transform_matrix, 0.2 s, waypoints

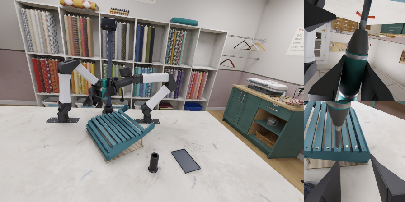R 89 -63 144, 88 26 -41, 42 -83 38, 62. L 136 -10 231, 40 -88 -25, 91 41 3, 37. Camera 990 135 556, -91 18 -37, 15 98 11
right matrix: 0.241 0.418 0.876 0.089 0.504 -0.825 0.256 -0.063 0.830 0.380 -0.409 0.144; gripper: 0.062
left matrix: -0.075 0.913 0.401 0.136 0.244 0.406 -0.881 -0.010 -0.967 0.031 -0.253 0.231; gripper: 0.037

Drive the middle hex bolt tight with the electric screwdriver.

left matrix: -0.075 0.913 0.400 0.136 0.242 0.406 -0.881 -0.010 -0.967 0.031 -0.252 0.231; gripper: 0.027
